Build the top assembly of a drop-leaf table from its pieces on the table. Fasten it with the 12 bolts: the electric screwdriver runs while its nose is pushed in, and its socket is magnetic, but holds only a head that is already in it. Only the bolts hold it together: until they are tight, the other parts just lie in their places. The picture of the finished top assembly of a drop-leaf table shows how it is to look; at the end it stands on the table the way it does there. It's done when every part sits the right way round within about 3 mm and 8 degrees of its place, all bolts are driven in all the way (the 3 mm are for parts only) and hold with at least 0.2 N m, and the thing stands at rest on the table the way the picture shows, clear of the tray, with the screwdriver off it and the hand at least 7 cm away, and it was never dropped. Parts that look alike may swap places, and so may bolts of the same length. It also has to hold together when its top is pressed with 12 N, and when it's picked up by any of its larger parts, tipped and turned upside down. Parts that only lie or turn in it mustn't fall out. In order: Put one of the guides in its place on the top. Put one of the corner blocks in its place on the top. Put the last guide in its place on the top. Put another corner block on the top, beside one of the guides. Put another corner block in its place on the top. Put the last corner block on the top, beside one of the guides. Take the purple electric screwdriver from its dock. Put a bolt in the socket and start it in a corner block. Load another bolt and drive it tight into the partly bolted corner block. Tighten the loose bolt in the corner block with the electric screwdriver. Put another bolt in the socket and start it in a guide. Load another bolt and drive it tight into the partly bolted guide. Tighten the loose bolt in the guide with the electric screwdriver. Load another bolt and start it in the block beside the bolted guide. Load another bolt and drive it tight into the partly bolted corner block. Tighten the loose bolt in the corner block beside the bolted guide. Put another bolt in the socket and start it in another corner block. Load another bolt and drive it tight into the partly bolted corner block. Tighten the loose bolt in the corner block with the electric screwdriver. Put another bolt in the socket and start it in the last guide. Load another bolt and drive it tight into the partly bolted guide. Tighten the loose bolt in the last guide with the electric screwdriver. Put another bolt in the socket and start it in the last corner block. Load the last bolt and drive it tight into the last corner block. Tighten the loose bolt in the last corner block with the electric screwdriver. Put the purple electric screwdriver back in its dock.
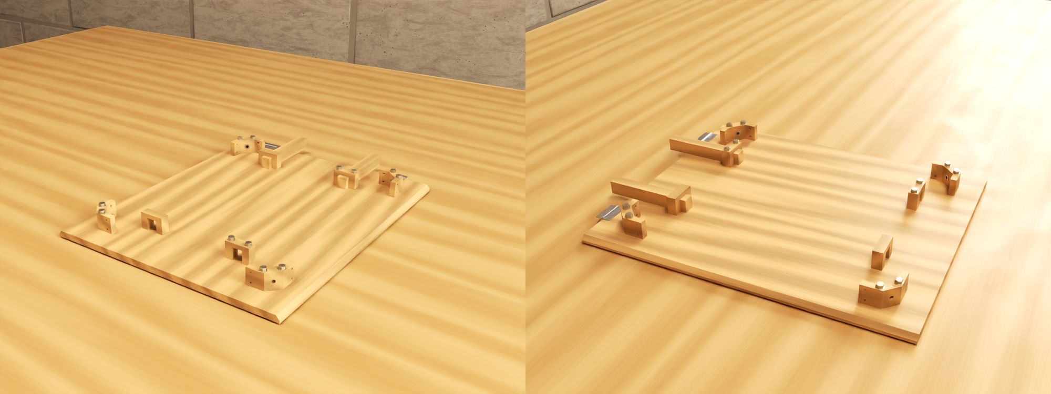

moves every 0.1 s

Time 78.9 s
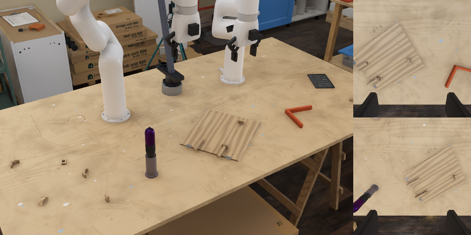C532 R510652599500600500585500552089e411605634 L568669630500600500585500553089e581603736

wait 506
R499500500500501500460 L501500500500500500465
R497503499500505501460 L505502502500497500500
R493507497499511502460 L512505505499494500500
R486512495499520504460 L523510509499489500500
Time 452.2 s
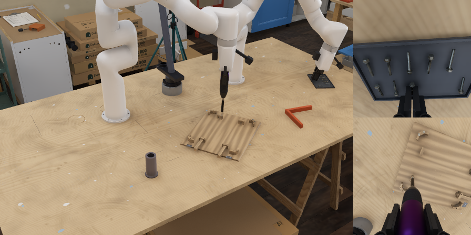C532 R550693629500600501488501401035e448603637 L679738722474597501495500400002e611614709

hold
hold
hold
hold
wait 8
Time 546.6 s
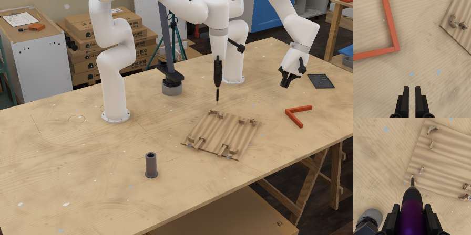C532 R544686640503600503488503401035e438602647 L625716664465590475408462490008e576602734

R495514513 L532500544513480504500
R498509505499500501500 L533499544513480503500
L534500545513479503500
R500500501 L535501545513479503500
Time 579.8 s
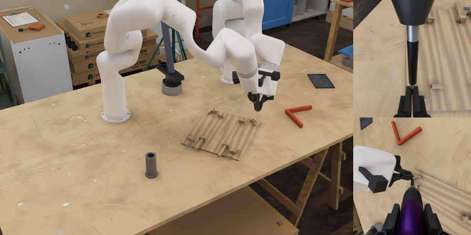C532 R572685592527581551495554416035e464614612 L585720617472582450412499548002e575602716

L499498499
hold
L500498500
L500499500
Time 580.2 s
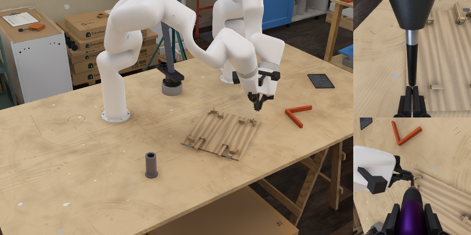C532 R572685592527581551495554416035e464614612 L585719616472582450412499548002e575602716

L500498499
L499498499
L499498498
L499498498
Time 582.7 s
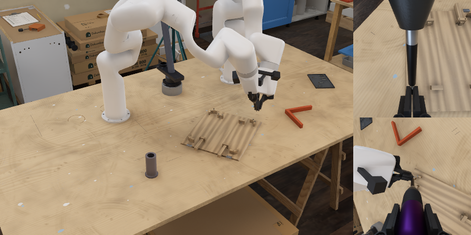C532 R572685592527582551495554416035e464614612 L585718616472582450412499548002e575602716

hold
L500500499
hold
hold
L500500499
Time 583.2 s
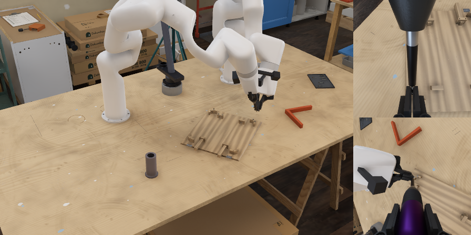C532 R572685592527582551495554416035e464614612 L585719616472582450412499548002e575602716

L500499499
hold
L500498499
L499498499
hold
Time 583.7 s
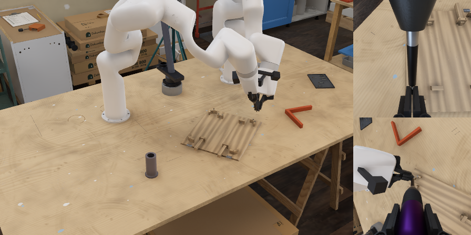C532 R572685592527582551495554416035e464614612 L585719616472582450412499548002e575602716

hold
L500498500
hold
hold
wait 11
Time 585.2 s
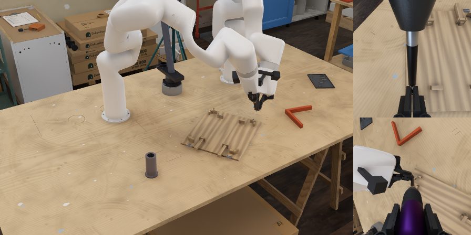C532 R572685592527582551495554416035e464614612 L585718616472582450412499548002e575602716

R500501501502505503500
R500502501504512507500
R500502502506517511500
R500502501507520513500
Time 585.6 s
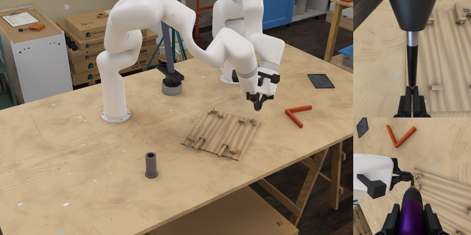C532 R572685592528581551479557421035e464614613 L585719616472582450412499548002e575602716

R500501501507521513500
R500501501507522513500
R501501501507522514500
R501501501507522515500
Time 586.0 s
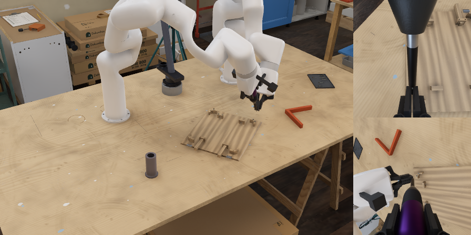C532 R572685592528581551446557438035e465614614 L585718616472582450412499548002e575602716

R500500499508522514500
R500501499508522513500 L500499499
R500500501507521513500
R500500501506519512500
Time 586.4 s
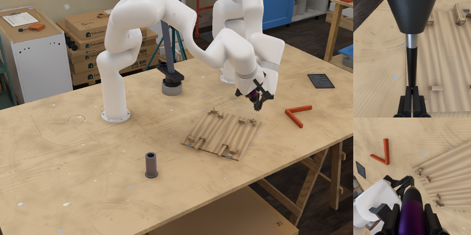C532 R572686592528581551420549466035e465614614 L585718616472582450412499548002e575602716

R500500501506518511500
R500500501506516510500
R500500501502507505500
R500499501499496498500
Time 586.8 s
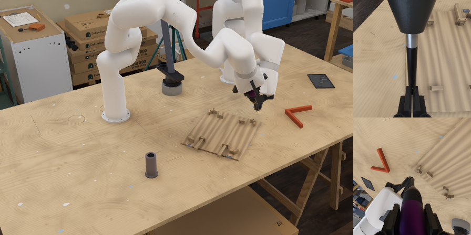C532 R572686592528582550409540487035e465613615 L585718616472582450412499548002e575602716

R500500501498493496500
hold
hold
hold
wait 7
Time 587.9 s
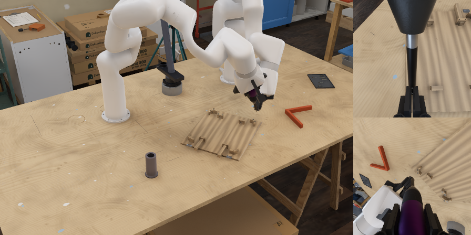C532 R572686592528582550412543480035e465613615 L585718616472582450412499548002e575602716

hold
R500500500
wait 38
L500500500500500500514
L500500500500500500506
hold
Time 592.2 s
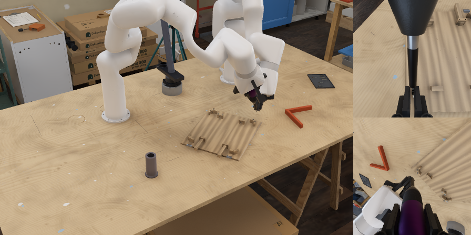C532 R572686592528582551412542480035e465614615 L585718615472582450412500548011e575602716

hold
R500496498 L500500502
R498492495 L502495504
R495487496499500500500 L507490507501499501500
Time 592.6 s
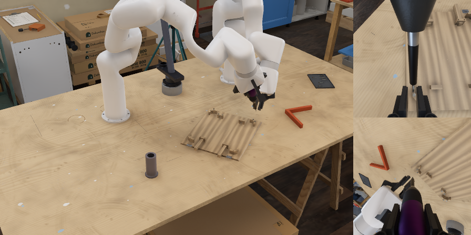C532 R571684591528582551412542480035e465614615 L585717616472582450412499548012e574602717

R488483505496500502500 L520490511503495503500
R481485521492500504500 L533494514506491505500
R476489536489500505500 L545498515508488507500
R472493544487500507500 L550500515510486509497
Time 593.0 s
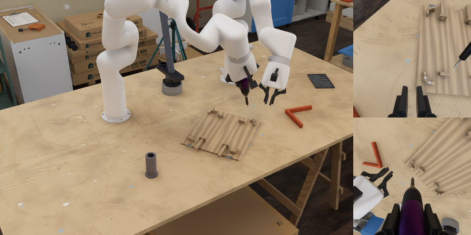C532 R563679601523589540409534476035e458608623 L600715622473584454407489535012e575602721

R471496548486499508500 L553503517511484509500
R471498547486499508500 L550503518511485508500
R471500546487500507500 L549503523511484508500
R470504547487500507500 L548501527511483508500
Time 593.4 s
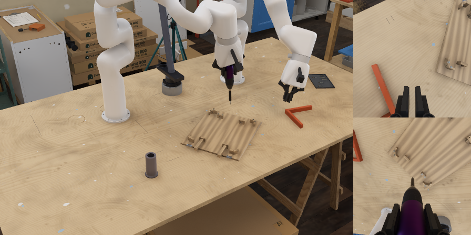C532 R552679620513597522406519471035e445603637 L621716630472588461404474509008e580602718

R470507546486500507500 L546500531511483507500
R471512542487500507500 L543499532511484507500
R476515535489500506500 L541501535511484506500
R482517527492500505500 L539502537511484506500
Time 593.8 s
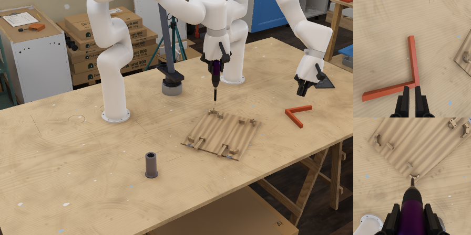C532 R541685637504600504405505469035e435602645 L639716643472591468408466482008e584603717

R489516518495500503500 L538501538511483505500
R495512510497500502500 L539501540511483505500
R498506503499500501500 L538501539510483505500
L537502540510483505500
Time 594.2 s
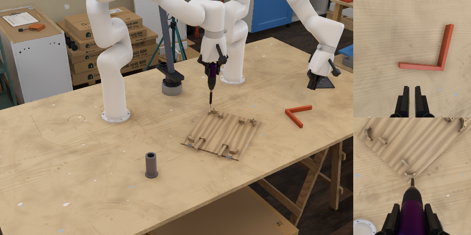C532 R539689641501600500405501468035e435602646 L655716659473593475418464455008e589604716

L536501540511484504500
L536501541511484504500
L534502541511483503500
L532503545511482503500
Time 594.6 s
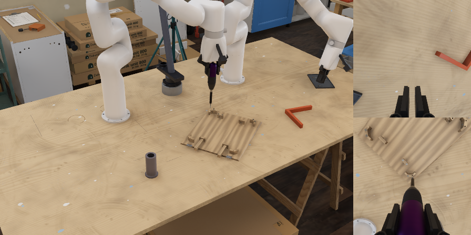C532 R539689641501600500405501468035e435602646 L670717677473595483435469431008e596606714

L528502544510483502500
L527503546511483502500
L524506547511483502500
L522508548511483502500
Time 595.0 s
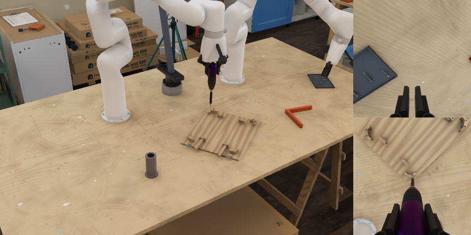C532 R539689641501600500405501468035e435602646 L681719696473596491455479413008e603609713

L517510551510483501500
L514510551510483500500e513507496
L512510552510483500500
L511510546509485500500
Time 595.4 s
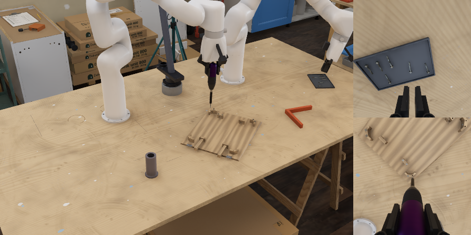C532 R539689641501600500405501468035e435602646 L687723716474596498477492403008e609612711

L510511542508487500500
L506513531506491500500
L504514516504495499500
L502513509
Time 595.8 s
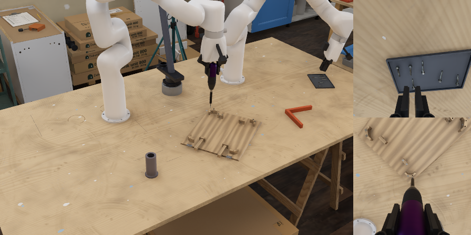C532 R539689641501600500405501468035e435602646 L690728728474597502489500401008e614615711

L500508502
hold
L501500499
hold
hold
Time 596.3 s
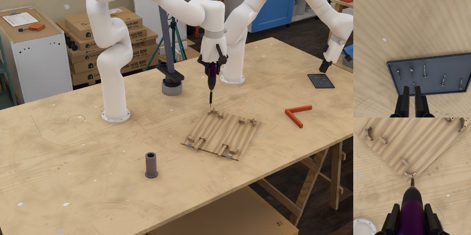C532 R539689641501600500405501468035e435602646 L690730728474597503489500401008e615616710

hold
hold
hold
hold
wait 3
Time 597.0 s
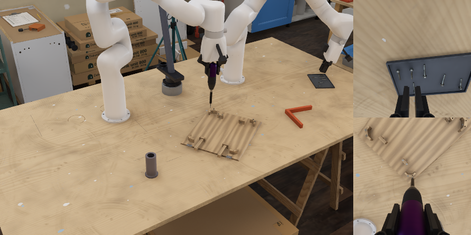C532 R539689641501600500405501468035e435602646 L690730728474597503489500401008e615616710

hold
hold
hold
hold
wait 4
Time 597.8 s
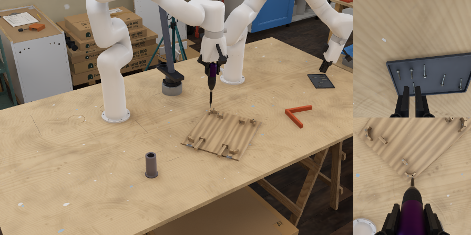C532 R539689641501600500405501468035e435602646 L690730728474597503489500401008e615616710

hold
hold
hold
hold
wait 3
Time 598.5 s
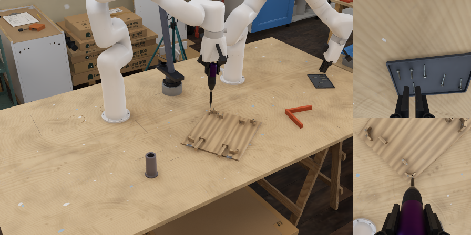C532 R539689641501600500405501468035e435602646 L690730728474597503489500401008e615616710

hold
hold
hold
hold
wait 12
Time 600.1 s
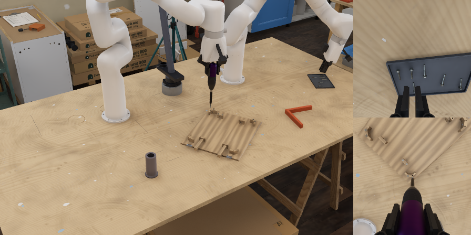C532 R539689641501600500405501468035e435602646 L690730728474597503489500401008e615616710

hold
hold
hold
hold
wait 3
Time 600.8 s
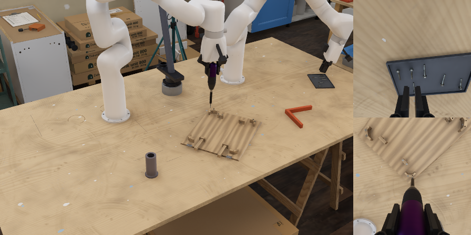C532 R539689641501600500405501468035e435602646 L690730728474597503489500401008e615616710

hold
hold
hold
hold
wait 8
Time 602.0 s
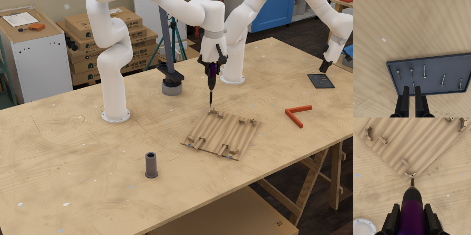C532 R539689641501600500405501468035e435602646 L690730728474597503489500401008e615616710

hold
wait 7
R501499500 L500502500
R501501499 L500507500
R502502499 L499512501500499501500
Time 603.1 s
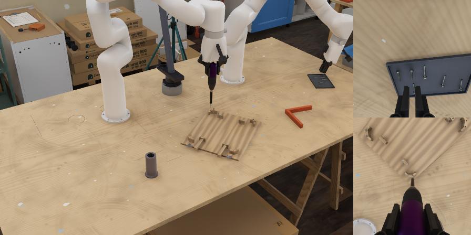C532 R539689641501600500405501468035e435602646 L690731728475597503489500401008e615616710

R501503499 L498514501
R500502499 L499512501500499500500
R500501500 L500510500
R500501500 L499508500
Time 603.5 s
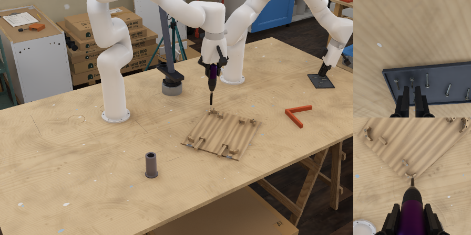C532 R539691640501600500405501468035e436602645 L690736728474596502490500400008e618618709

R500501500 L500505500
L500503500
R499500500 L500503500
R499501499
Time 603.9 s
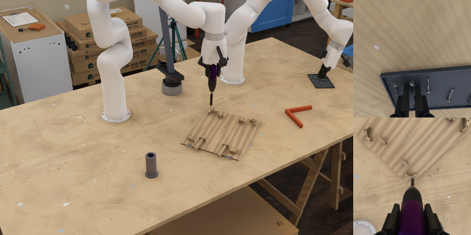C532 R539691640501600500405501468035e436602645 L690738728474596502491500400008e619619709

R500501499 L500501500
R500501500 L500501500
L500501500
R500501501
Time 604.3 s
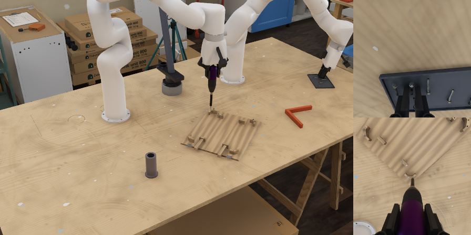C532 R539692640501600501405501469035e436602645 L690738728474597502491500400008e619619709

R501501500
L500501500
R500500500
L500501500500500500495
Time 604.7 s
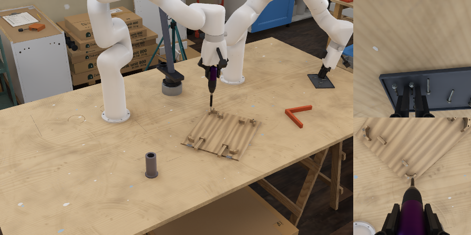C532 R539693640501600500405501468035e436602645 L690738728474597502491500400008e619619709

hold
hold
hold
hold
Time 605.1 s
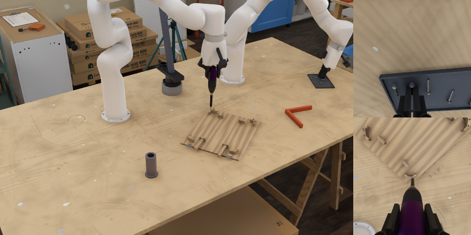C532 R539693640501600500405501468035e436602645 L690738728474597502491500400002e619619709

hold
hold
hold
hold
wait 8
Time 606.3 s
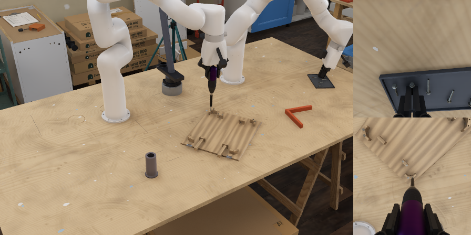C532 R539693640501600500405501468035e436602645 L690738728474597502491500400002e619619709

hold
hold
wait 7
R500500500 L500498501
R501502500 L500491501
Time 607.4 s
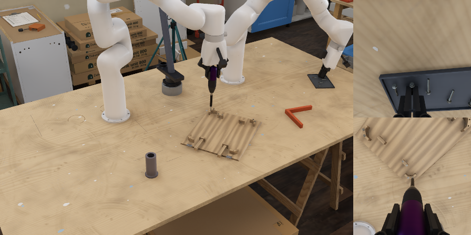C532 R539693640501600500405501468035e436602645 L690738728474596502490500400002e619619709

R500504500 L497483497499502500500
R500505500 L492478489497506500500
R500504500 L481480478494511501500
R500503500 L472484469492516501500
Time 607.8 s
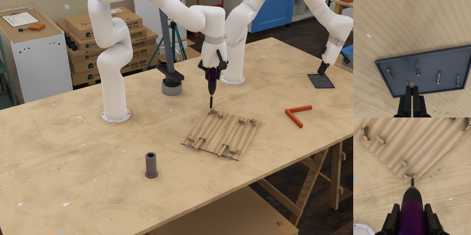C532 R539695640501600501405501468035e437602645 L686730724474596500482495402002e612614711

R499502500 L466487462490520501500
R499502500 L466489460489521501500
R500501500 L465489458489522501500
R500501500 L465491458489521501500
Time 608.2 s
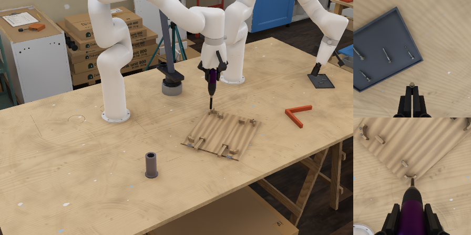C532 R539696640501600500405501468035e437602644 L671725708472596494455481413002e600607716

R500501501 L464493458488522500500
R499503501 L465495461488521500500
R499504501 L464497461488521499500
R499506500 L464498459488521499500
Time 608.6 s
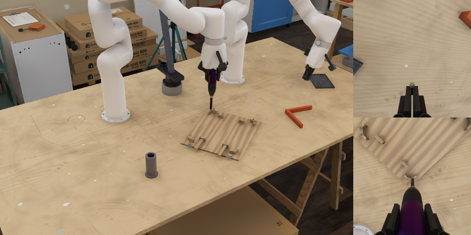C532 R539697641501600500405501469035e437602644 L656723691469594487430469435002e590604720

R498506500 L464499459488521498500
R498506500 L465499458487521498500
R498506500 L466500459487520498500
L465500457487521497500
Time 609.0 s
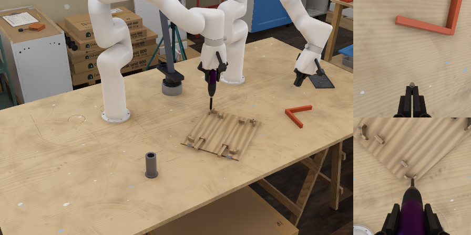C532 R539697641501600500405501468035e438602644 L641723674467592481414462465002e584602722

L465499458487521496500
R499505500 L465499459487520496500
L465500460487520496500
L464500458486521495500
